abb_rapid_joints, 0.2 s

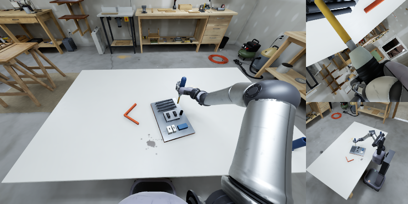R joints 122 26 4 87 -75 52 -70, 663 -186 955, 100 3 -8, -4 98 -18, 0, tips 14 55 98, 18 61 105, 4 33 102, -11 49 102. Torso joints 740. Base. Head 0 50. Camera 129 -2 1409, 65 0 -76, 0 -100 0
MoveAbsJ [121.9,26.1,3.7,86.9,-74.7,52.0,-69.8], vmax, fine, tool0;
g_MoveTo 0.0;
Set_thumb [14.0,54.5,98.4];
Set_index [17.5,60.8,104.8];
Set_middle [4.1,32.8,101.7];
Set_ring [-10.6,48.6,102.1];
Set_torso [739.9];
Set_base [0.0,0.0,0.0];
Set_head [-0.1,49.6];

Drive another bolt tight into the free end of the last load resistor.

MoveAbsJ [122.7,26.0,3.4,87.2,-75.0,51.7,-69.2], vmax, fine, tool0;
Set_thumb [16.9,71.0,87.7];
Set_index [17.3,54.5,104.0];
Set_middle [4.9,27.3,98.4];
Set_ring [-10.7,49.1,102.1];
Set_base [0.1,0.0,0.0];
